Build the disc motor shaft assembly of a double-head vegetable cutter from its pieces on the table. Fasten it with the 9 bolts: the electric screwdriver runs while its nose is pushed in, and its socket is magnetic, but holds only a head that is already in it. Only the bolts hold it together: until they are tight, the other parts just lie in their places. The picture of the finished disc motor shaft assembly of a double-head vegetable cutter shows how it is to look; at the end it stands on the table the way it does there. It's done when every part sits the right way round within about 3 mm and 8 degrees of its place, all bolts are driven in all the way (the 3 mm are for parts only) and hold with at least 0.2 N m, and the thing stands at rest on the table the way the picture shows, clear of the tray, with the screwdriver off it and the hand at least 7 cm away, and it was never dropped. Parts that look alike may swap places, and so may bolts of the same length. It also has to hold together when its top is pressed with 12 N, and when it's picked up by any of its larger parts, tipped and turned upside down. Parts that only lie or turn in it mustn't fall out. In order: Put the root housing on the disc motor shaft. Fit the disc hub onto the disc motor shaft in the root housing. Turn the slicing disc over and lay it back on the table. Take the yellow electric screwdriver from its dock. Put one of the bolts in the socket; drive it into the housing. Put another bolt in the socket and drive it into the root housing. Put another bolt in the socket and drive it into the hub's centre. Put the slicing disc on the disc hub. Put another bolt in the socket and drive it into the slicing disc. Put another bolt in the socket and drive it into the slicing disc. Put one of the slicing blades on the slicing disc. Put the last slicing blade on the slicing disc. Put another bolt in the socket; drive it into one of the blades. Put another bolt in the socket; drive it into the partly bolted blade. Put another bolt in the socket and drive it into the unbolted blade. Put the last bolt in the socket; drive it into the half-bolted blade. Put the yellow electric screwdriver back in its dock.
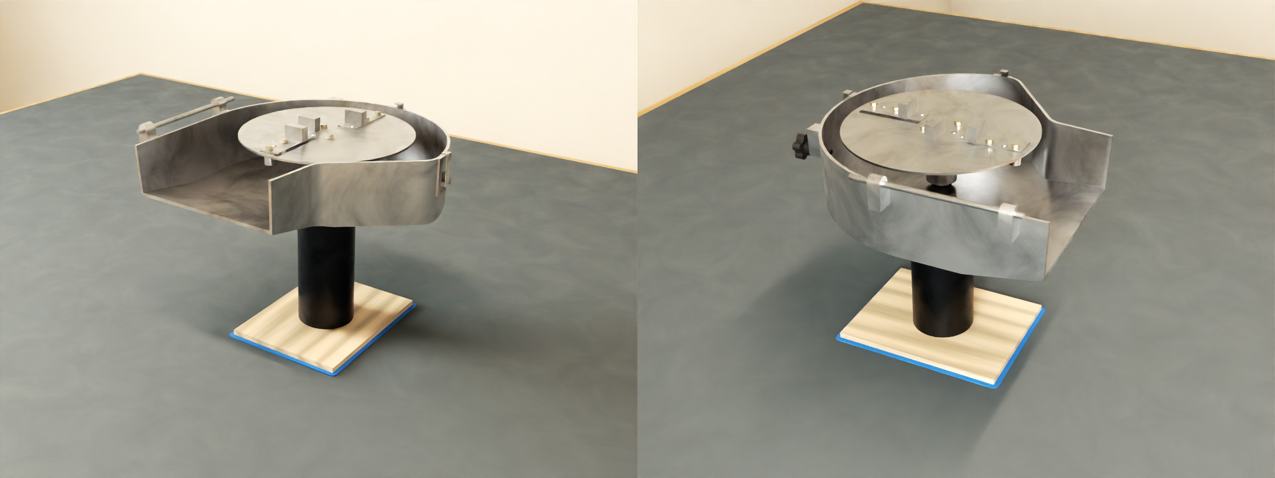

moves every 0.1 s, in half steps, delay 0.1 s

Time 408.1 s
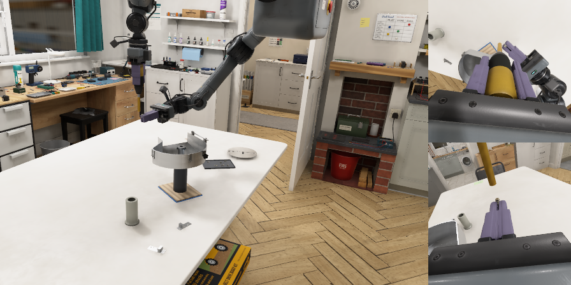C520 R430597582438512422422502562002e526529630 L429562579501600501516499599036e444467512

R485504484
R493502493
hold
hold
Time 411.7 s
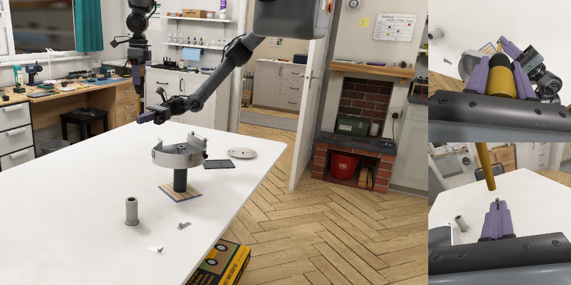C520 R427597579438512422422500562002e524531624 L429562579501600501517499599036e444467512

L497514500
L494514500
L494510500
L497506500
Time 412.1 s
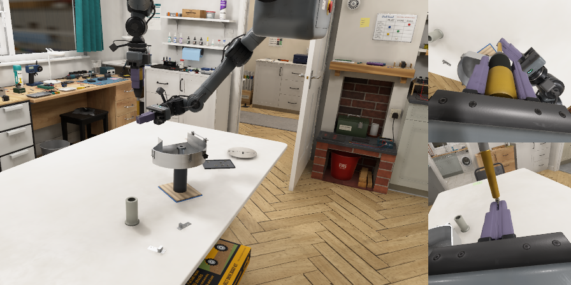C520 R427597579438512422422500562002e524531624 L428566579501600501516499599036e444469512

L500506500
L500510500
L500510500
L500510500
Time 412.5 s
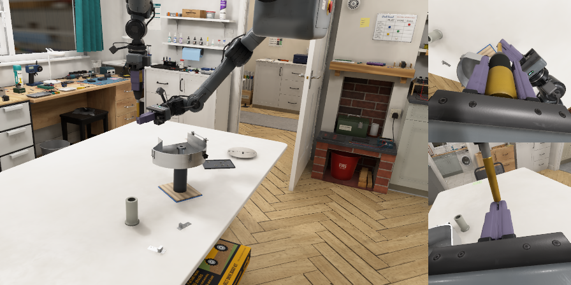C520 R427598579438513422422501562002e524531624 L428568579501600501517499599036e444471513

hold
L499506499
hold
L500504500
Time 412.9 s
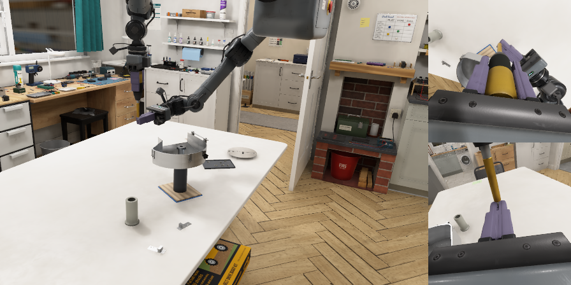C520 R427598579438513423422501562001e524531624 L428568579501600501516499599036e444471513

L500500500
L500496500
hold
L500500500
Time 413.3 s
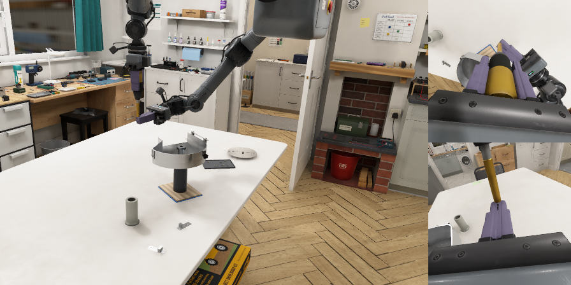C520 R427597579438512422422500562001e524531624 L428567579500600501516499599036e444471513

hold
hold
hold
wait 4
R500498500500500500514
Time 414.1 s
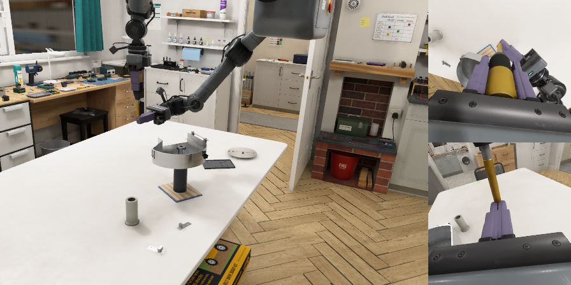C520 R427597579438512422422500562000e524531624 L428568579501600501516499599036e444471513

R500498500500500500513
hold
hold
hold
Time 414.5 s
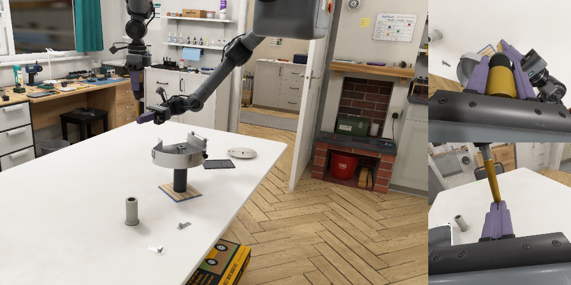C520 R427597579438513422422500562000e524531625 L428568579501600501516499599036e444471513

hold
hold
L499496501
hold
hold
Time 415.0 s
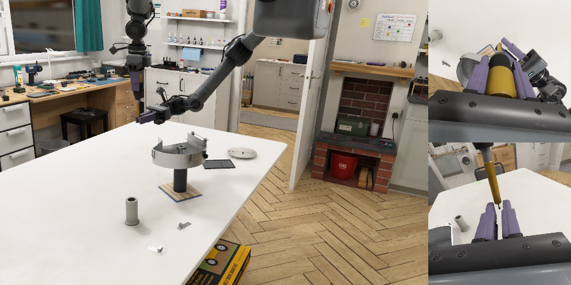C520 R427597579438512422422500562013e524531625 L428568579501600501517499599036e444471513

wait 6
R499500501
hold
hold
R500500500
hold
hold
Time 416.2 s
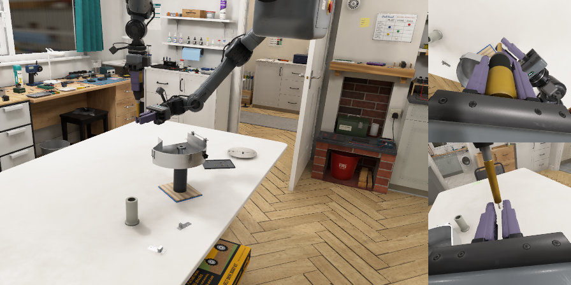C520 R427597579438512422422500562013e524531624 L428568579501600501517499599036e444471513

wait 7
R503500506
R508498512
R516496521500500497500 L500492500
R524498530499500493500 L503486500
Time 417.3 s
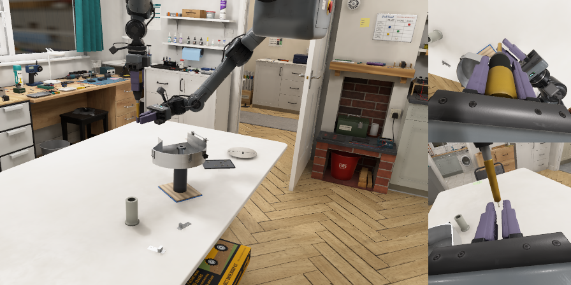C520 R428597580438512422422500562013e525530626 L428568579501600501516499599036e444471513

R532500539500502482500 L512482495
R537500542499506466500 L526484487
R541504546498510450500 L543492483e491488475
R544508544498516440500e513418580 L562502477
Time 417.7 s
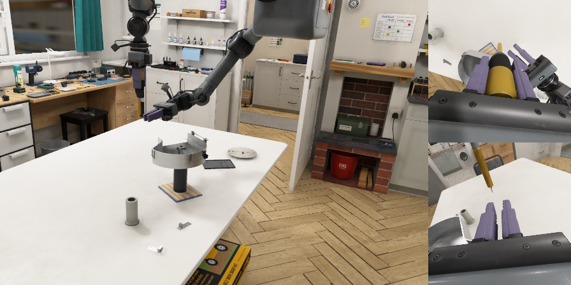C520 R435597588439521424425512564013e528522640 L431565578500600501516499599036e443469510

R546510542498522435500 L574514469e490506471
R551512543500524431500e527434567 L583522463499500499500
R544506546501528432500 L583520466e493512480
R548510545502532434500 L587528462
